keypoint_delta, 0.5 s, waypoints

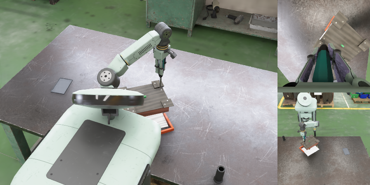R 110 1113 1356, 0 100 0, -60 0 -80, 27. Base. Camera 1448, -1 69 73, 100 1 0

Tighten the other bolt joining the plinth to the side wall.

R485494489481500479517500519
